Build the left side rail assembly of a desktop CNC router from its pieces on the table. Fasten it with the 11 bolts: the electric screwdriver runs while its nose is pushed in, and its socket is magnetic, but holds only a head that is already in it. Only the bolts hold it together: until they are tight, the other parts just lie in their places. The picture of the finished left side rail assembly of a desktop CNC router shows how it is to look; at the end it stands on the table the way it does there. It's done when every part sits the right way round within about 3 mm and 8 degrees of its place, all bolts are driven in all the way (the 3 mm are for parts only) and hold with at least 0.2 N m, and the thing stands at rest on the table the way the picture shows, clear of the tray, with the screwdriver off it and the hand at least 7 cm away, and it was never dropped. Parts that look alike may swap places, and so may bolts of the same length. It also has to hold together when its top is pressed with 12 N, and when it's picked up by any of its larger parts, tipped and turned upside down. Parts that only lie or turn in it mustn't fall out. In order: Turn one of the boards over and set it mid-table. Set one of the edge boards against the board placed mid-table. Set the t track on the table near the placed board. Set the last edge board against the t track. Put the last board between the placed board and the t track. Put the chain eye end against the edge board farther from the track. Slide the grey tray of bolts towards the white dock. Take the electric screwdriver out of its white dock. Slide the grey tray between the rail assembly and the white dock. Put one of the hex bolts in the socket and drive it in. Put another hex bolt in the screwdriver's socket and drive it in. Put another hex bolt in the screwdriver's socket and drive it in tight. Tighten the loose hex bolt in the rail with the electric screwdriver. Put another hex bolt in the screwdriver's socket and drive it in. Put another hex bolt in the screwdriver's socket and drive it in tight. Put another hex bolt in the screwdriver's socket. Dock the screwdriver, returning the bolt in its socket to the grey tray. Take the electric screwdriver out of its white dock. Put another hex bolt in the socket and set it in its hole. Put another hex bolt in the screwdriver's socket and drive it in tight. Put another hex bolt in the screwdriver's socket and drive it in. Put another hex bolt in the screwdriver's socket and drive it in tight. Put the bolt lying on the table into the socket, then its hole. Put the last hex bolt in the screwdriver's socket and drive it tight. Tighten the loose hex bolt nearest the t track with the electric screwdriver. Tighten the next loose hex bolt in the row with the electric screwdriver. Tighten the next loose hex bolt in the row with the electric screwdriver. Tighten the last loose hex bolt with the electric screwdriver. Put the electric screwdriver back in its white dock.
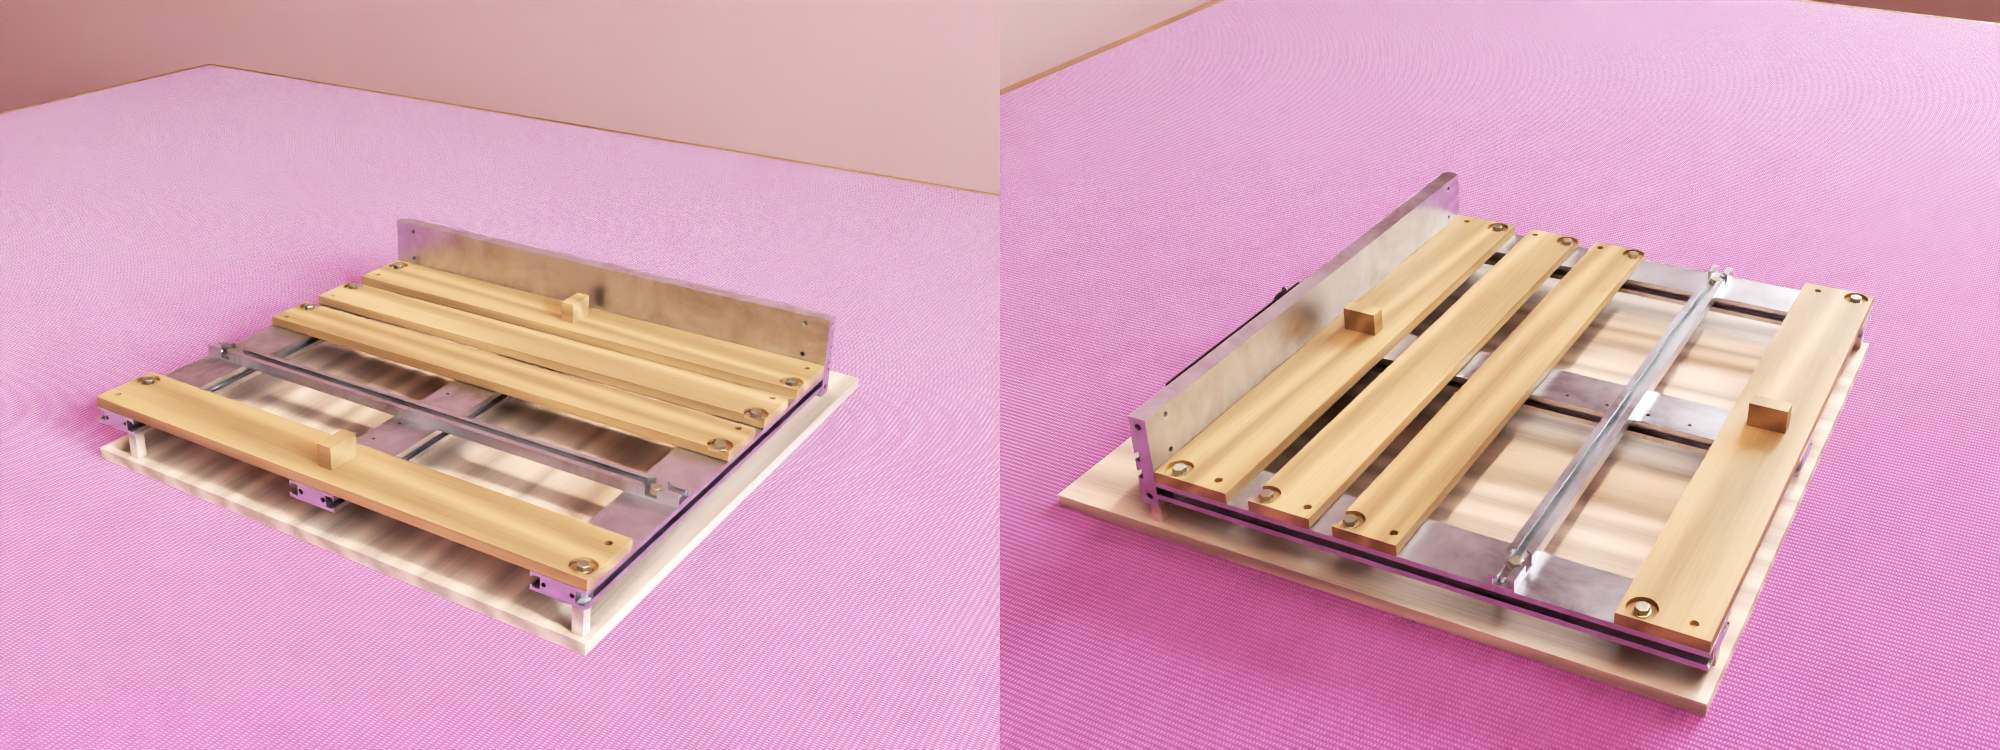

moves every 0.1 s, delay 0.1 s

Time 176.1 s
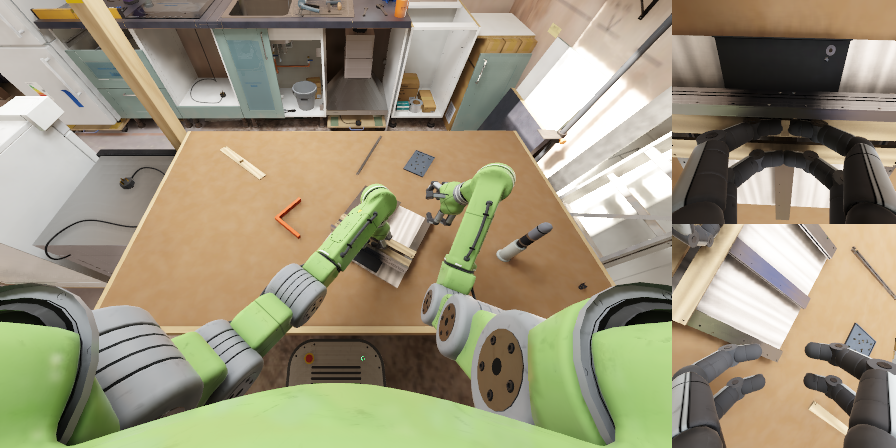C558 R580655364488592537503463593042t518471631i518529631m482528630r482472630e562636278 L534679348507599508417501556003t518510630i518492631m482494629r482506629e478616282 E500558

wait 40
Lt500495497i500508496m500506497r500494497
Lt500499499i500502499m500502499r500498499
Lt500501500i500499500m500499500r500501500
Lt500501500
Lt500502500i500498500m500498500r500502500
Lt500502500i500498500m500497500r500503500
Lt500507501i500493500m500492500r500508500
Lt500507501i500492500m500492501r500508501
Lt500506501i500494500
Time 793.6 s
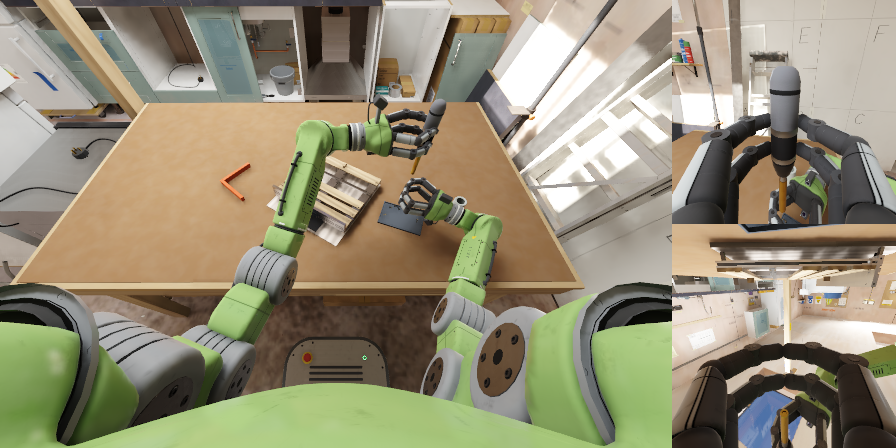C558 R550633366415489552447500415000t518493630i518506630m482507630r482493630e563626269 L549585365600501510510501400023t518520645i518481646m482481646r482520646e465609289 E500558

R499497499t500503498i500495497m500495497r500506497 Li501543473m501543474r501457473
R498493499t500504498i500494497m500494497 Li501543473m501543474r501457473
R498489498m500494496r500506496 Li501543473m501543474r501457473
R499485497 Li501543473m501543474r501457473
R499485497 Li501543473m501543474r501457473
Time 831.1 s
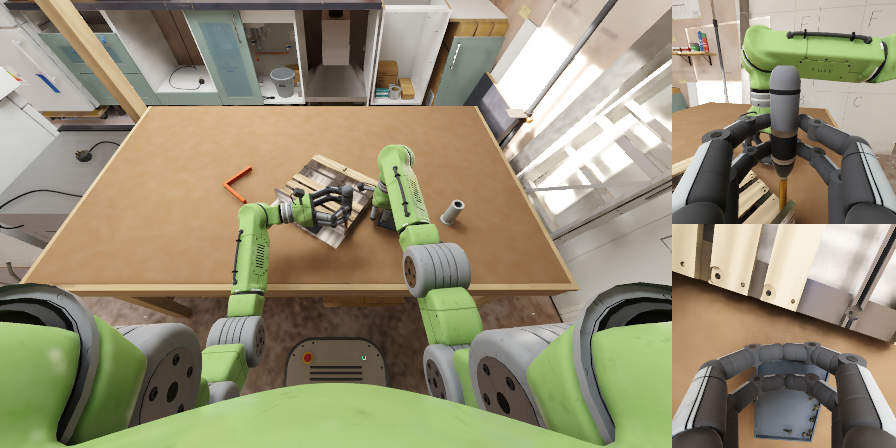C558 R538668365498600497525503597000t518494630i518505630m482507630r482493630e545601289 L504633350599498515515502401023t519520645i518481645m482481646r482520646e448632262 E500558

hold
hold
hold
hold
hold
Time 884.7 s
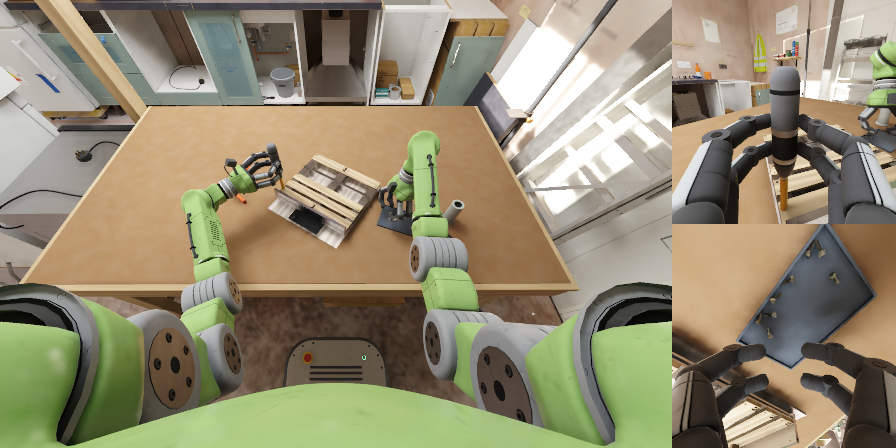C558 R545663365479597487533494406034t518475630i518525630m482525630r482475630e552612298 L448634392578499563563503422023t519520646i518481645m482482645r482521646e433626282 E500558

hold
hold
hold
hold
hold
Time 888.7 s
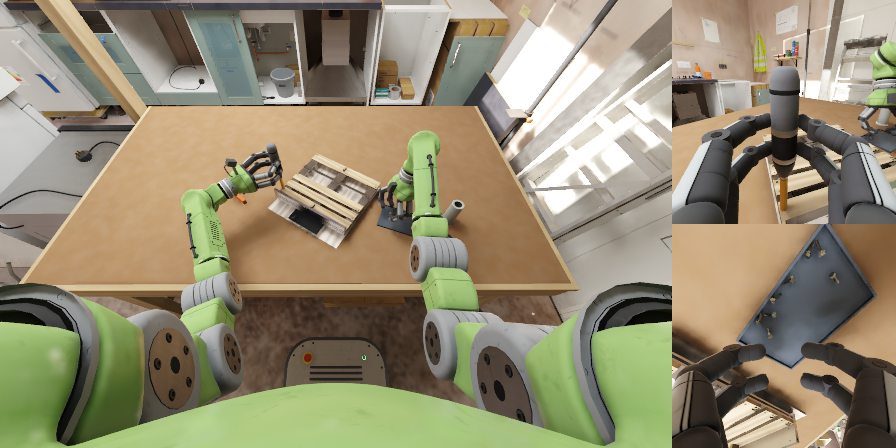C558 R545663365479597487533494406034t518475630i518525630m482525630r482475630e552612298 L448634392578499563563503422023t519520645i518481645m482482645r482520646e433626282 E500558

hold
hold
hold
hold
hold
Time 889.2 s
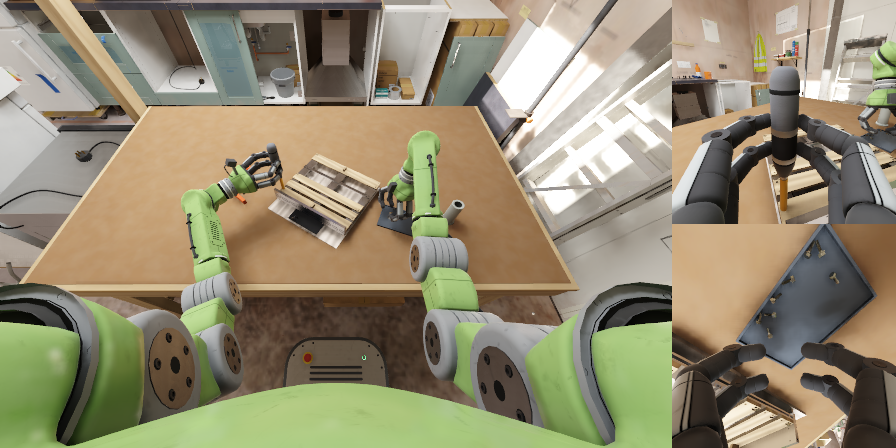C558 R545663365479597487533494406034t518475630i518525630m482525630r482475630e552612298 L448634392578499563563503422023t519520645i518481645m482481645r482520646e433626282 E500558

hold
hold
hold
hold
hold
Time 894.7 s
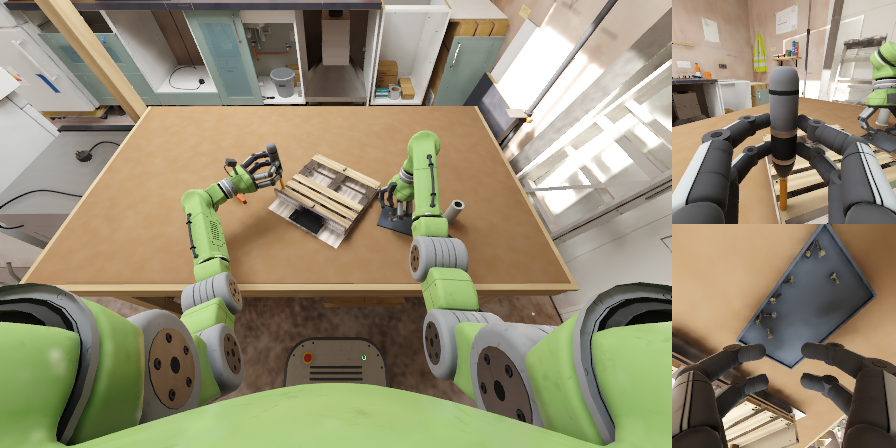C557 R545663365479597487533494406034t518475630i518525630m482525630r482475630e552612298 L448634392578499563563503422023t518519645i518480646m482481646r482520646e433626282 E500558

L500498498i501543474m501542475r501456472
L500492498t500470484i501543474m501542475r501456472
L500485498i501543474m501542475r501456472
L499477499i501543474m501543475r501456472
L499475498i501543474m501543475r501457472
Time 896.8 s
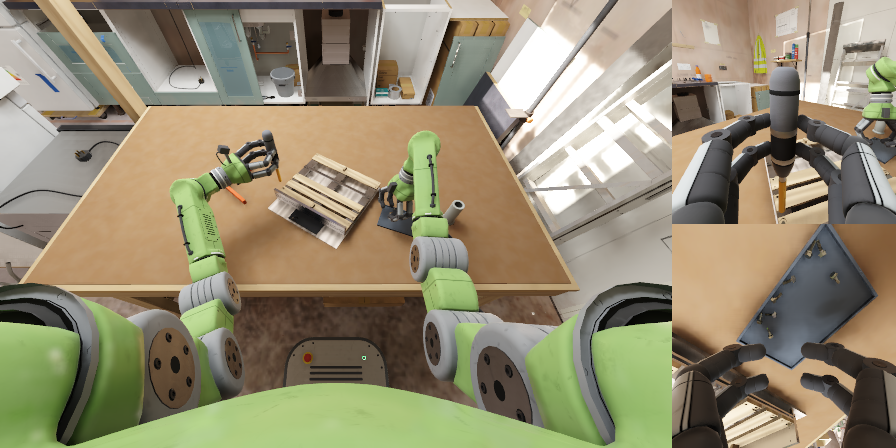C558 R545663365479597486533494406034t518475630i518525630m482525630r482475630e552612298 L447623391578499563563502422023t518519645i518480646m482480646r482519645e433624281 E500558

R501500499499507499500
R501500499497515497500m500499500
R501500500496527495500t500503500i500496499m500496499r500504499
R501500501495537493500t500503499
R501501501494543493500i500496499m500496499r500504499
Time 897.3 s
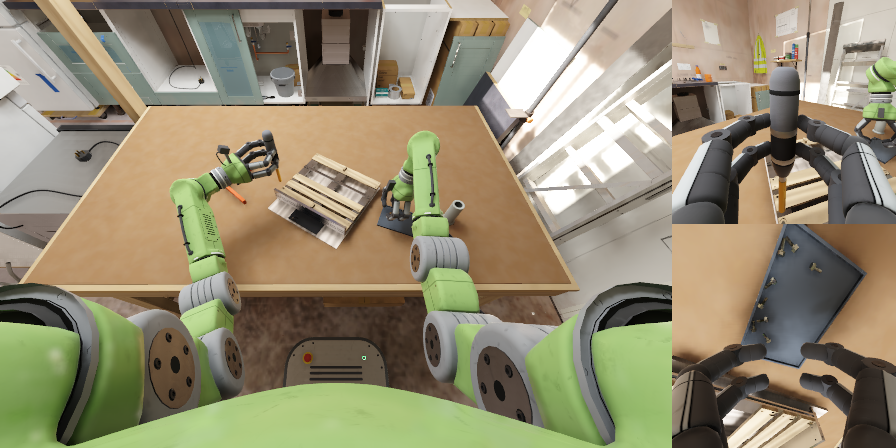C558 R546664365481597488502488401031t518477630i518523630m482523630r482477630e552611297 L447623391578499563563502422023t518519645i518480646m482480646r482519645e433624281 E500558

R501500502493547493500t500499501i500501501m500501501r500499501
R501500501493548493500t500499501
R502500501494548492500
R502500500494548493500 Lt500471485
R502500500494548493500
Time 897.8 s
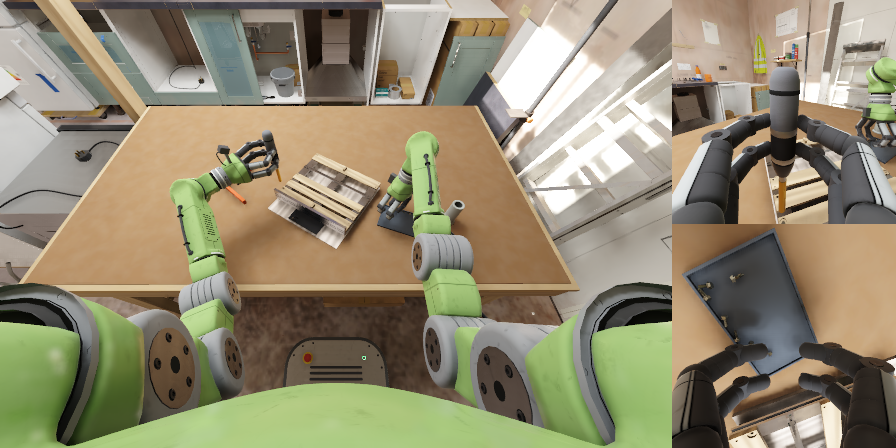C558 R547665367485598491423483438030t518477631i518523631m482523631r482477631e552607297 L447623391578499563563502422023t518519645i518480646m482480646r482519645e433624281 E500558

R502501500494548493500
R501501501495548494500
R502500502495548494500 Lr500457474
R502500501495548494500
R502500502496548495500e499497500 Li500543473
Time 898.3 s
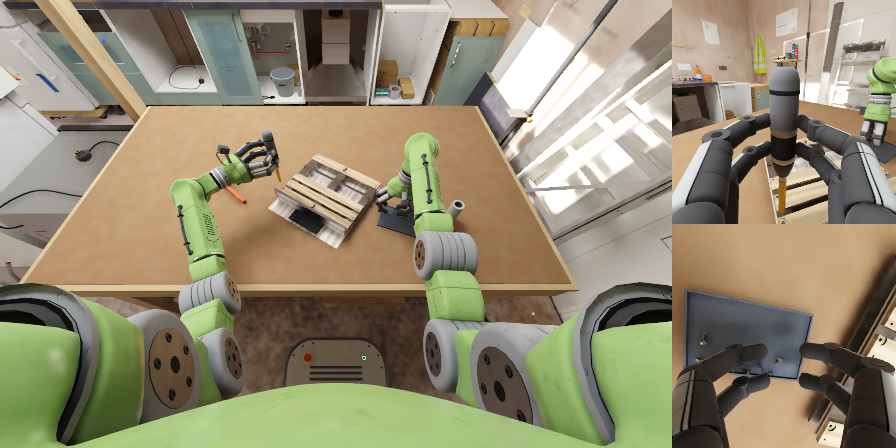C558 R549665368489599492403492525030t518477631i518523631m482523631r482477631e552603296 L447623391578499563563502422023t518519645i518480646m482480646r482519645e433624281 E500558

R502500502496548495500
R502500502496548495500
R502501502496548495500
R502501502497549496500e499500500
R502499502498549496500 Lm500543473
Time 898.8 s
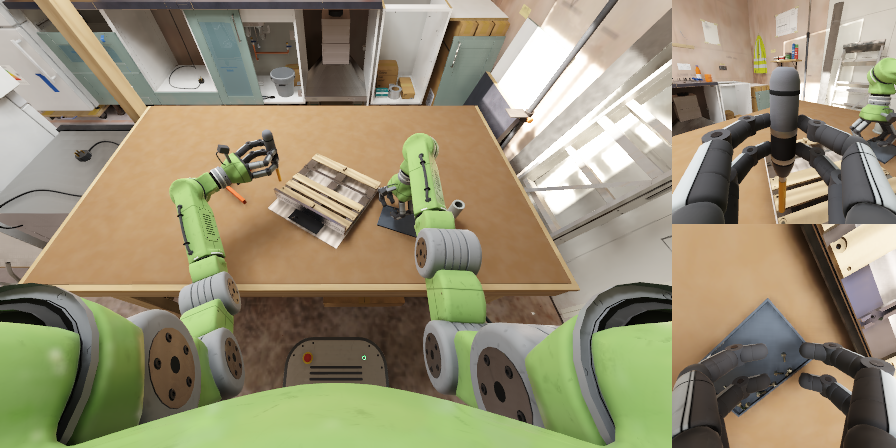C558 R550666369492599493460504592030t518477631i518523631m482523631r482477631e551599296 L447622391578499563563502422023t518519645i518480646m482480646r482519645e433624281 E500558

R502499501497548496500e499500500
R503499502497548497500e500503501 Le499496502
R503501502498549497500
R503500502499549497500e499500500
R502500501499548498500e499502500
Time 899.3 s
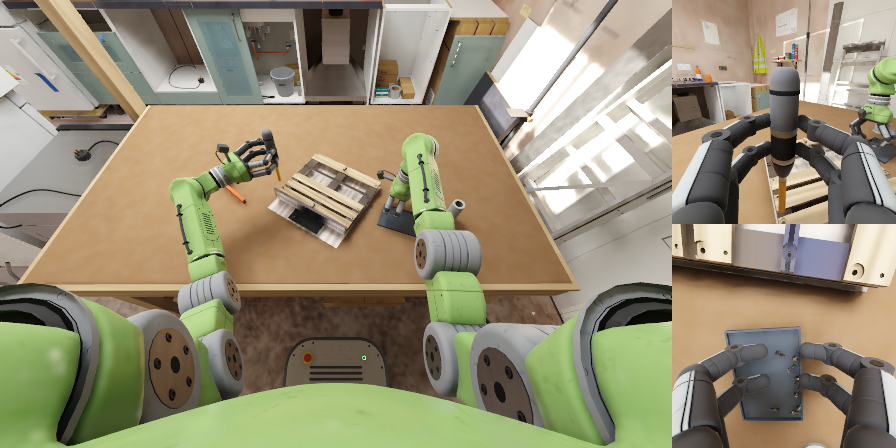C558 R551666370493600495549508587030t518477631i518523631m482523631r482477631e551599295 L447622391578499563563502422023t518519645i518480646m482481646r482519645e433623281 E500558

R502499502499548498500
R502500502499549499500e500500502
R503500501499543499500e500504501 Le499498502
R502500500500524499500
hold
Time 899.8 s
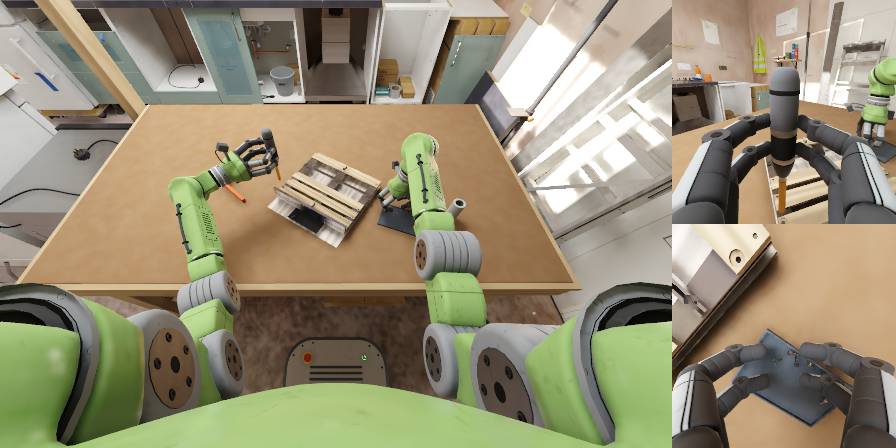C558 R551665372493600499597507522030t518477631i518523631m482523631r482477631e551599294 L447621391578499563563502422023t518519645i518480646m482481646r482519645e433623281 E500558

R500500498500501500500
hold
hold
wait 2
R501499499500507500500
R502499500500526500500e500503501
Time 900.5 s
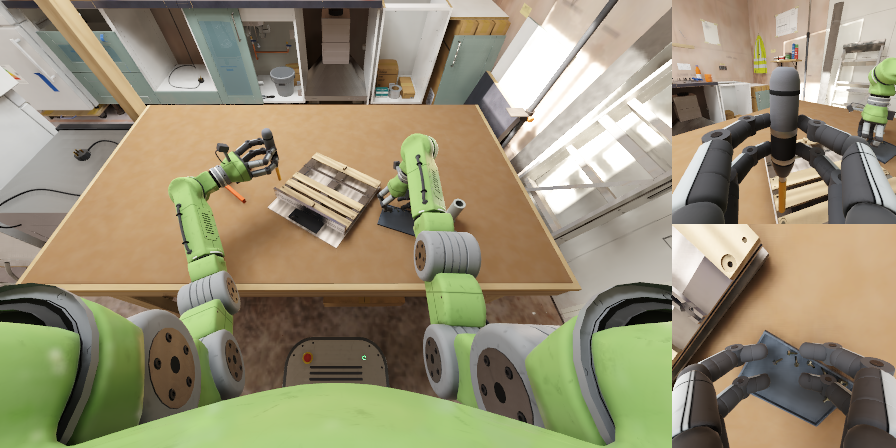C558 R551665372493600499598507520030t518477631i518523631m482523631r482477631e551600294 L447621391578499563563502422023t518519645i518480646m482481646r482519645e433623281 E500558

R502499501500541500500
R502500502500543499500
R502499502500537499500
R502500501500526500500 Lm500544473
R501500500501516500500
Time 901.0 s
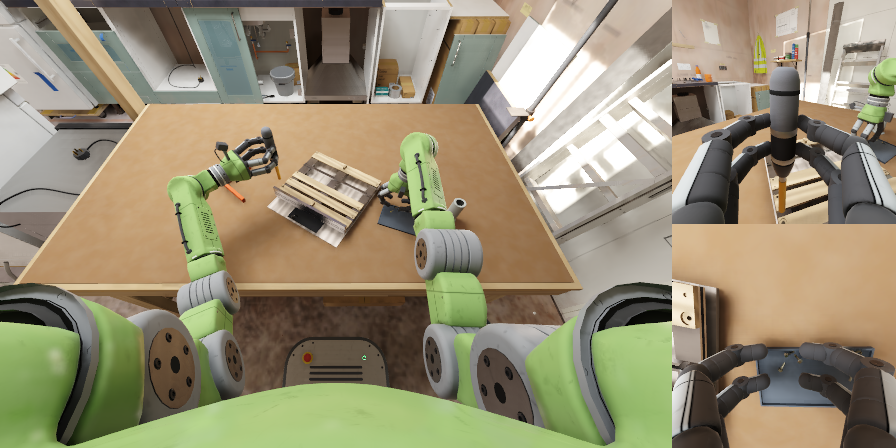C558 R551664374494600503591506458030t518477631i518523631m482523631r482477631e550597294 L447620391578499563563502422023t518519645i518480646m482481646r482519645e433623281 E500558

R500499499501507500500
hold
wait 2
Li500544472
Lt501471485
hold
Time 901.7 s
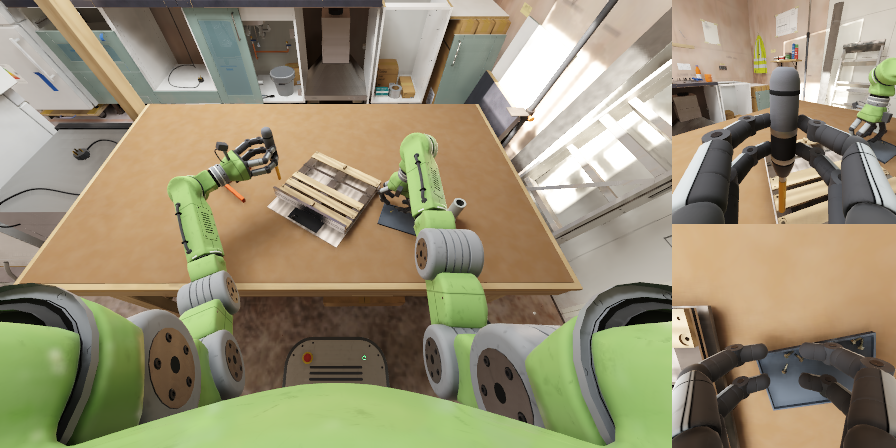C558 R552664374495600504584507446030t518477631i518523631m482523631r482477631e550597294 L447620391578499563563502422023t518519645i518481646m482481646r482519645e433623281 E500558

hold
hold
hold
hold
hold
hold
hold
Lm500544472
hold
hold
hold
Lr500457475
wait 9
Lt500471486
hold
hold
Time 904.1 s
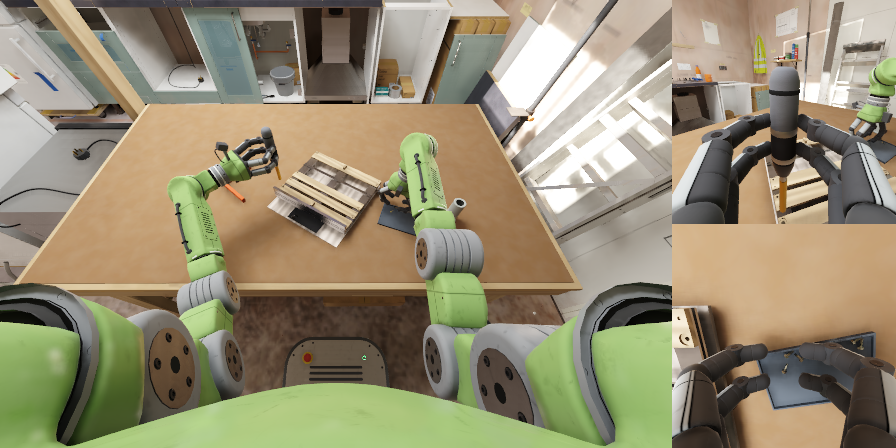C558 R552664374495600504584507446030t518477631i518523631m482523631r482477631e550597294 L447620391578499563563502422023t519519645i518481646m482481646r482520646e433623281 E500558

hold
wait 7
R501499499500496500500
R501499499500490499500e500508502
R501499499500480498500 Le499499502
R500500499500469497500e498509502
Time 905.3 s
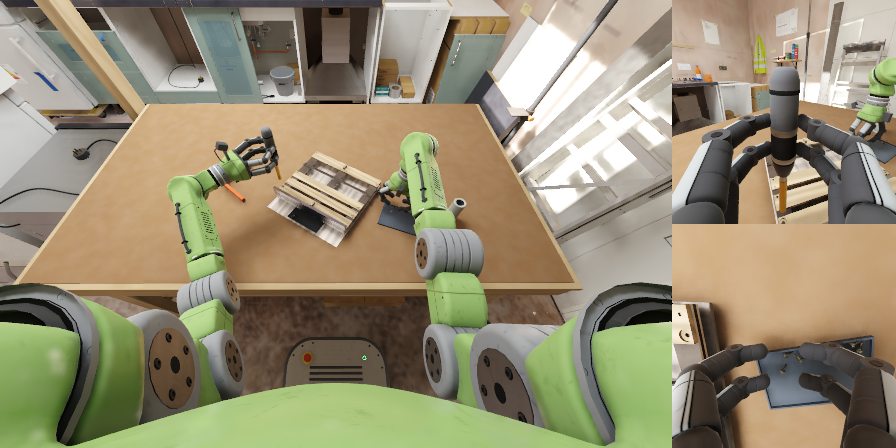C558 R552663374495600504587506452030t518477631i518523631m482523631r482477631e550597294 L447619391578499563563503422023t519519645i518481646m482481646r482520646e433623281 E500558

R500498501501461496500 Le500495502
R500502499500456495500
R501498500500454495500
R501501498499454495500
R501500499499453495500
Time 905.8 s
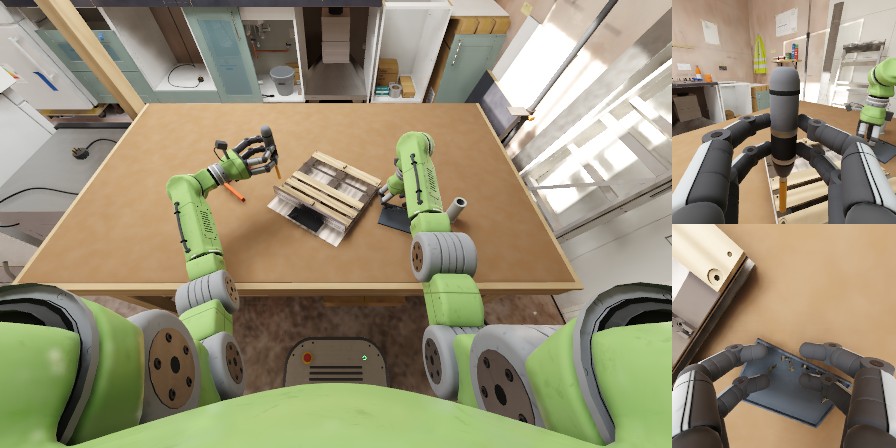C558 R553663374501600502598499522030t518477631i518523631m482523631r482477631e549601294 L447619391578499563563502422023t519519645i518481646m482481646r482520646e433622281 E500558

R501500500498453495500
R501500499498454495500
R501499498498454494500
R501500498497454494500
R501499499496454494500
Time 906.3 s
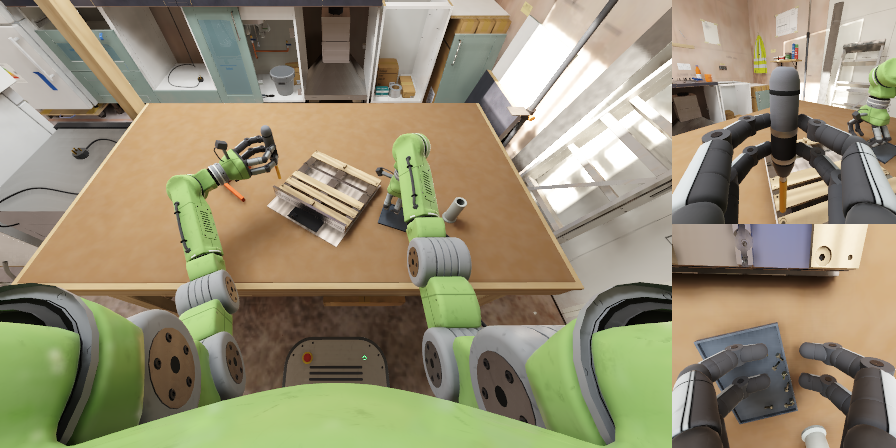C558 R554664374509600503545493589030t518477631i518523631m482523631r482477631e548605293 L447619391578499563563502422023t519519645i518481646m482481646r482520646e433621281 E500558

R500499499495454494500
R500499499495454494500
R501499499495454494500
R501500498494454494500
R501499498494454494500e498509501
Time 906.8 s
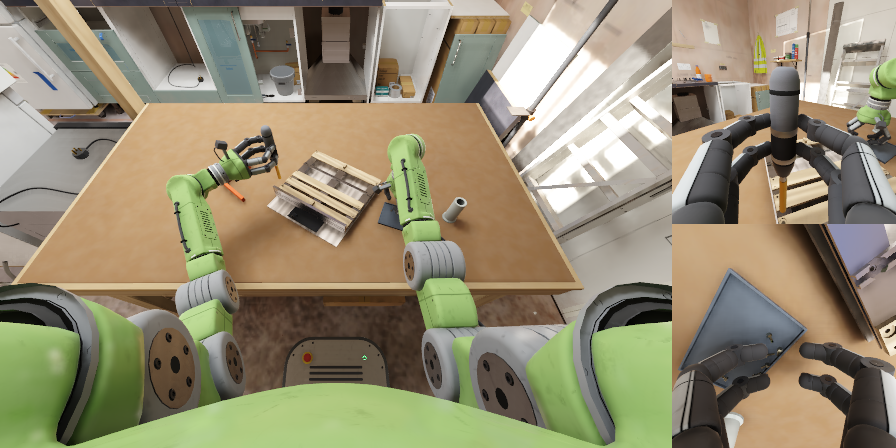C558 R555663375517598506460501592030t518477631i518523631m482523631r482477631e547608293 L447619391578499563563502422023t519519645i518481646m482481646r482520646e433621281 E500558

R501499498494455494500 Le499500502
R501499498493455494500
R500498498493455493500
R500499497492455493500
R501498498491455493500
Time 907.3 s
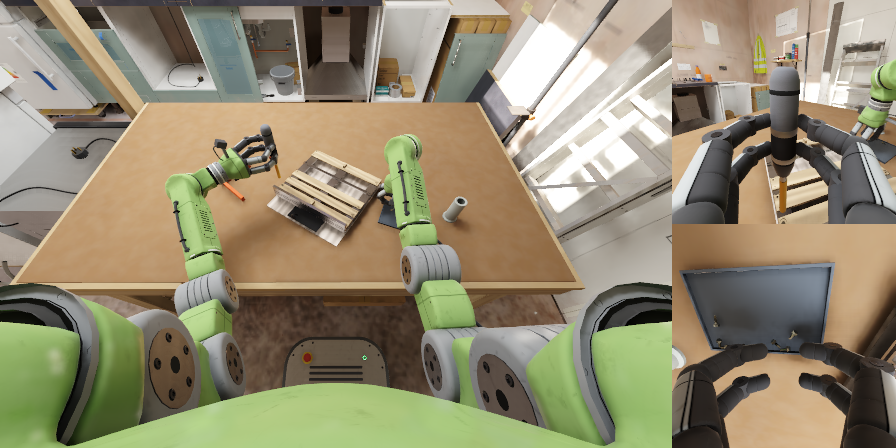C558 R555662375521597510406518530030t518477631i518523631m482523631r482477631e546611292 L447618391578499563563502422023t519519645i518481646m482481646r482520646e433621281 E500558

R501498498491455493500
R501499498491455493500
R501499497491455493500 Lt499471486
R501498498490456493500
R501498498493469494500 Lt500471486
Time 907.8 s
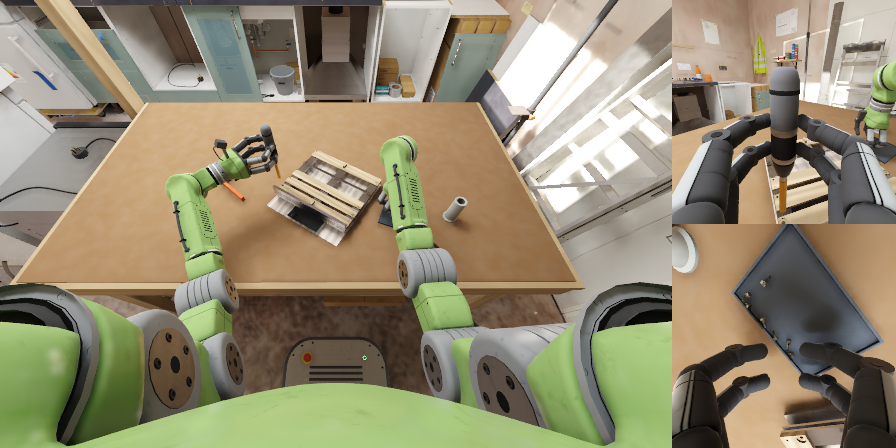C558 R554662375524596513420528446030t518477631i518523631m482523631r482477631e545613291 L447618391578499563563502422023t518520645i518481646m482481646r482520646e433621281 E500558

R501498499497487497500
hold
hold
hold
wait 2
R501499498499493499500
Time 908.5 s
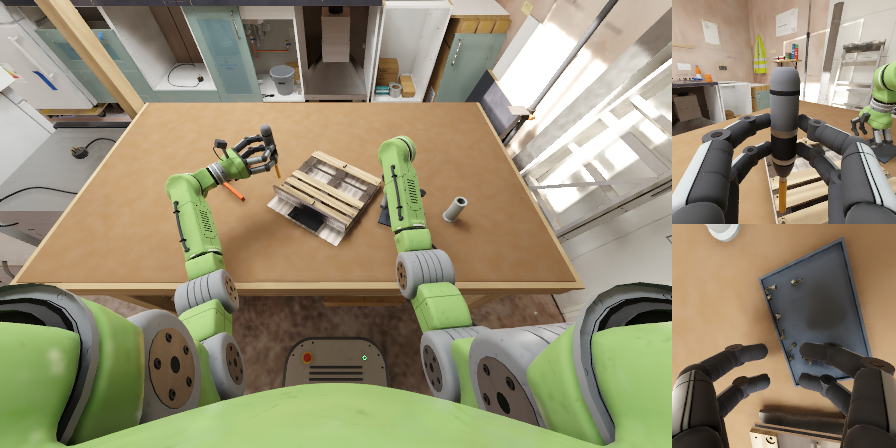C558 R554661375526596514440527425030t518477631i518523631m482523631r482477631e545614291 L447618391578499563563502422023t518520645i518481646m482481646r482520646e433621281 E500558

R501499497494476496500
R500499496490462493500
R500498497488457492500
R501498497488458492500
R501498497489461493500
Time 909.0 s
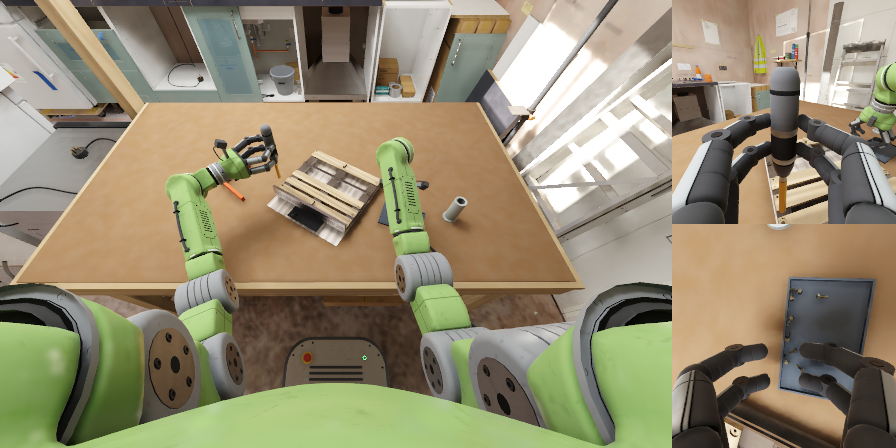C558 R554661374527595514484519403030t518477631i518523631m482523631r482477631e544616290 L447618391578499563563502422023t518520645i518481646m482481646r482520646e433621281 E500558

R501499496490467494500
R500499497493477496500
R500498498496486497500
hold
R500499499500498500500
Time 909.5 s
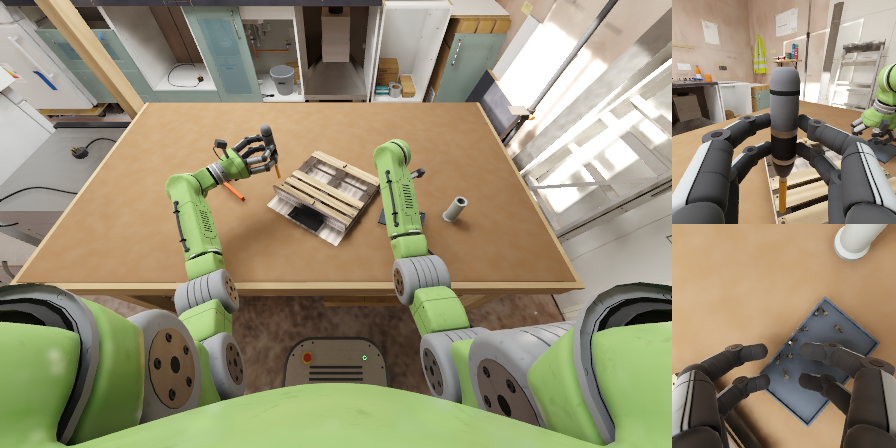C558 R554661372529595514537503407030t518477631i518523631m482523631r482477631e543618289 L447618391578499563563502422023t518520645i518481646m482481646r482520646e433621281 E500558

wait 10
Lr500457475
hold
hold
hold
hold
hold
hold
hold
Li500544471
hold
hold
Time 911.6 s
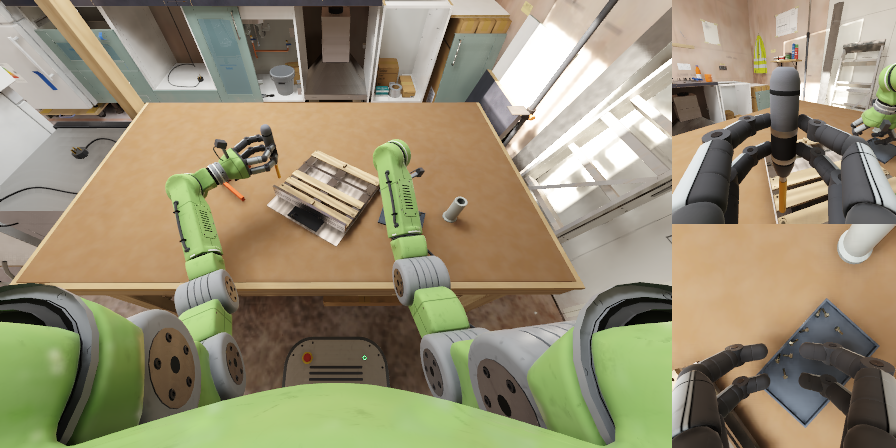C558 R554661372529595515538502408030t518477631i518523631m482523631r482477631e543618289 L447618391578499563563502422023t518520645i518481646m482481646r482520646e433621281 E500558

Li500543472
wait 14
Rt500504500i500496500m500496500r500503500
R501500499t500506500i500491500m500491500r500509500
Ri500490500m500493500r500510500
Rt500503500i500495500m500495500r500505500
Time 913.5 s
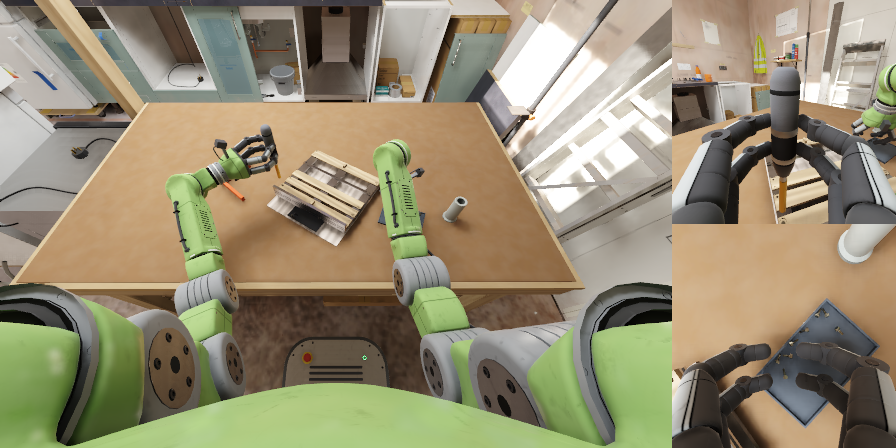C558 R554661372529595514538502408021t518481631i518518631m482518631r482482631e543618289 L447618391578499563563502422023t518520645i518481645m482481646r482520646e433621281 E500558

R501500499t500502500i500496500m500496500r500504500
R501501500t500502500
R500502500t500503500
R500503499t500500499i500499499m500499499r500501499
R500503499t500502499i500495498m500495498r500505498
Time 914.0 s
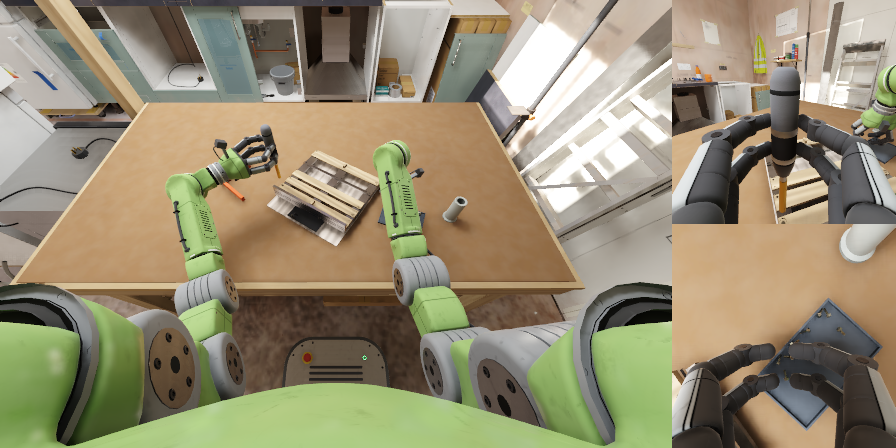C558 R554662372529595514538502408012t518485631i518513631m482513631r482487631e543618289 L447618391578499563563502422023t518520645i518481645m482481646r482520646e433621281 E500558

R501502499t500502499
R501502499
R501502499t500502501i500503501m500502501r500497501
R501502499t500501501
R500503499
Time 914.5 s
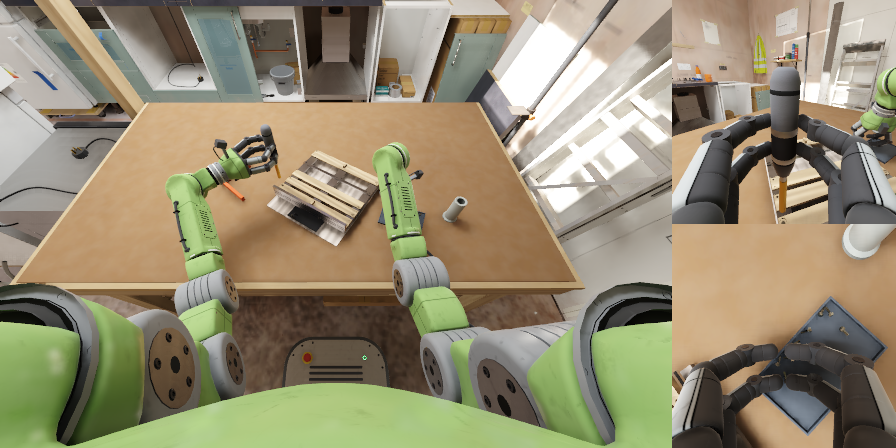C558 R554664373529595514538502408007t518487630i518510630m482510630r482490630e543619289 L447618391578499563563502422023t518520645i518481645m482481646r482520646e433621281 E500558

R500504499
R500505499
R501506499
R501506498
R501504498
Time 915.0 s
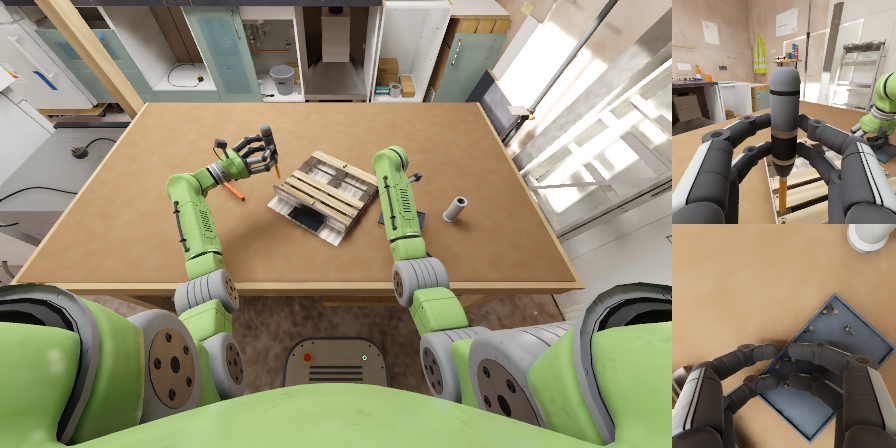C558 R554667373529595514538502408009t518488631i518512630m482512630r482488630e543619289 L447618391578499563563502422023t518520645i518481645m482481646r482520646e433621281 E500558

Rm500501501
Rr500500501
hold
hold
Rm500502502r500500502
hold
hold
Rm500502502r500499502
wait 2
R500502498t500501500r500500502
Rt500505500i500495500m500496501r500505501
R501502498m500495500r500505500
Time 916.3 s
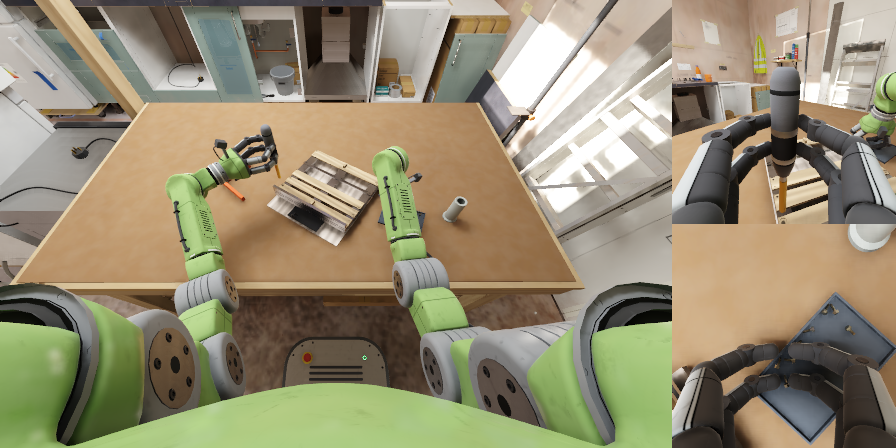C558 R554667373529595515538503408009t518488631i518512630m482512630r482488630e544620289 L447618391578499563563502422023t518520645i518481645m482481646r482520646e433621281 E500558

R501501498t500505500i500495500m500495500r500505500
Rt500504500i500495500m500495500r500504500
Rt500500499i500499500m500499500r500501500
Rt500501498i500496497m500496497r500504497
R501502499t500504496i500492494m500492495r500508495
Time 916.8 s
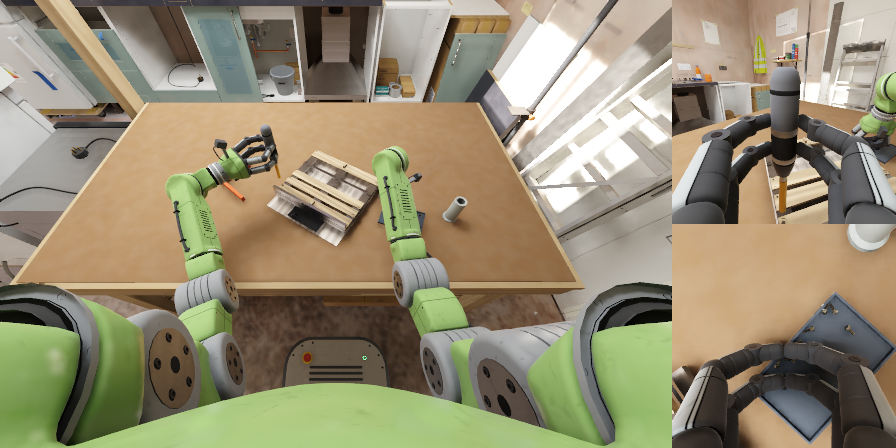C558 R554667373529595515539503408000t518493631i518507631m482507631r482493631e544620288 L447618391578499563563502422023t518520645i518481645m482481646r482520646e433621281 E500558

Rt500507495i500489492m500488492r500512492
Ri500490494m500488493r500512493
hold
Rt500506497
hold
R501501498500501500500
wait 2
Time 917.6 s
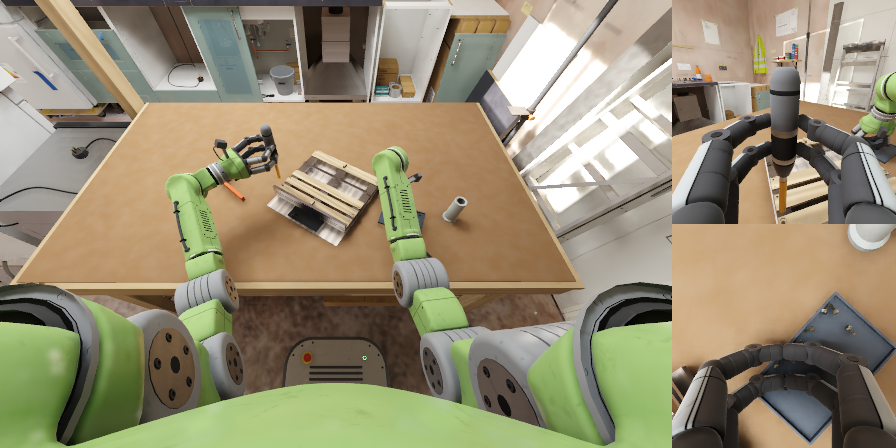C558 R554667373529595515538503408000t518494629i518505629m482507630r482493630e544620289 L447618391578499563563502422023t518520645i518481645m482481646r482520646e433621281 E500558

Re500496500
hold
R500500499
R500498499
R500495499
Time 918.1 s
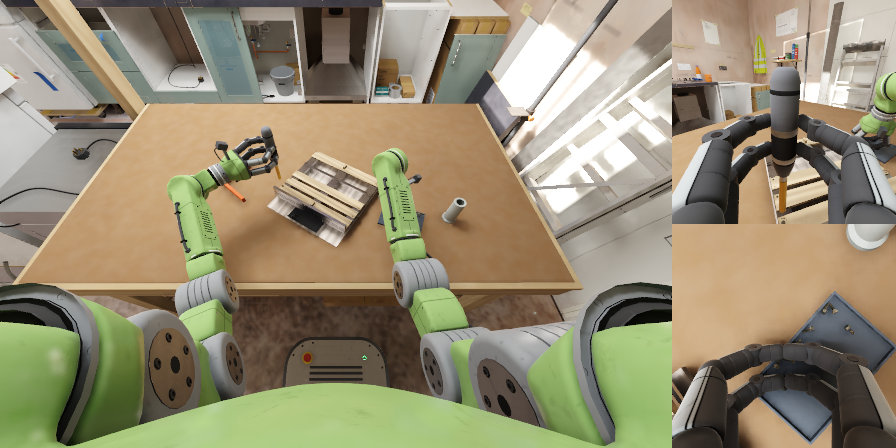C558 R554668373529595514538503407000t518494629i518505629m482507630r482493630e544620288 L447620391578499563563502422023t518520645i518481645m482481646r482520646e433621281 E500558

R500491498
R500489498
R500489499
R501491499
hold
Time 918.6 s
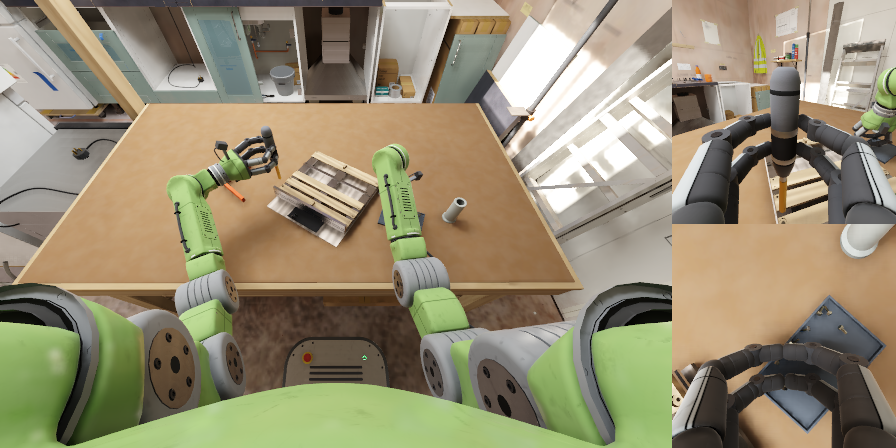C558 R554664372529595514538503407000t518494629i518505629m482507630r482494630e543618289 L447619391578499563563502422023t518520645i518481645m482481646r482520646e433621281 E500558

R501499499
hold
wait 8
R501499498
R503499493
R507499486
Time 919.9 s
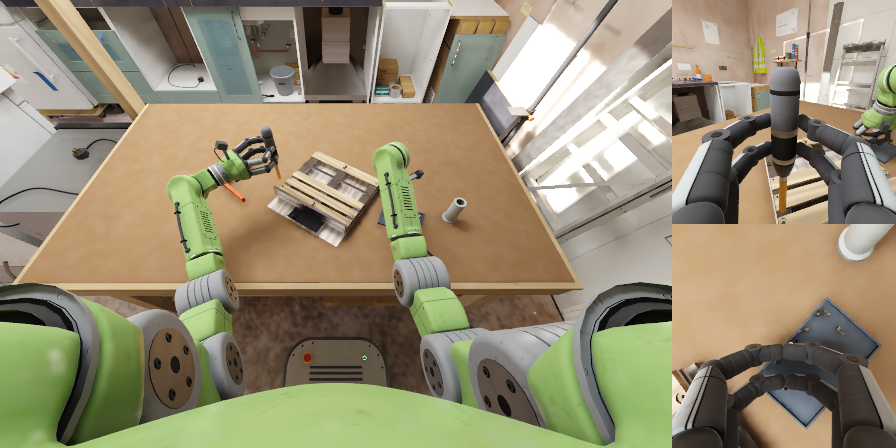C558 R554663372529595514538502407000t518494629i518505629m482507630r482494630e543618289 L447619391578499563563502422023t518520645i518481645m482481646r482520646e433621281 E500558

R510500480
R512500477
R512502477
R510504481
R506508488
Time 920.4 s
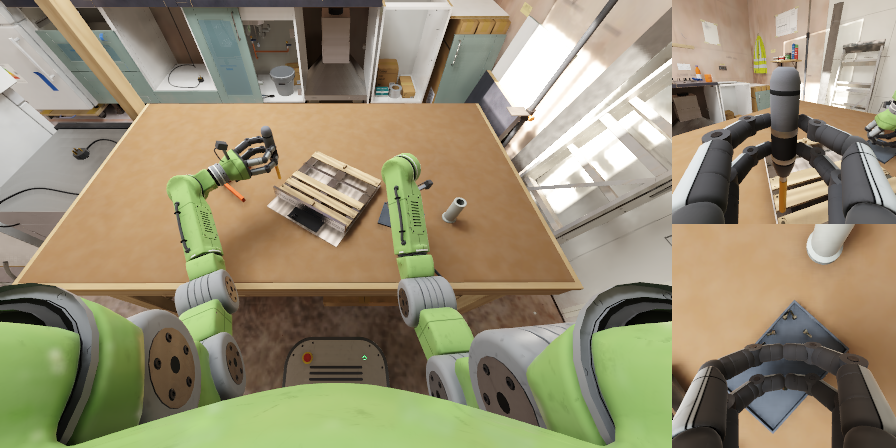C558 R559664362529595515538503408000t518494629i518505629m482507630r482494630e546622279 L447619391578499563563502422023t518520645i518481645m482481646r482520646e433621281 E500558

R503509495
R501509499
R500507499
R500503499t500502498i500495497m500493495r500507495
Rt500497500i500502500m500500499r500499499
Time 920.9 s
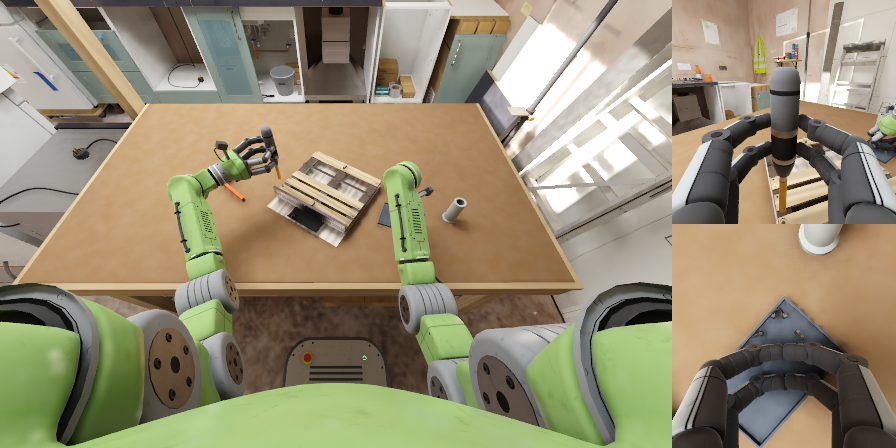C558 R560668360529595514538502407000t518494629i518505629m482507630r482494630e546624276 L447619391578499563563502422023t518520645i518481645m482481646r482520646e433621281 E500558

Rt500494501i500507501m500505500r500494500 Li500543473
Ri500507502r500494501
Rt500496501
Rm500502501
Ri500501500r500498501
hold
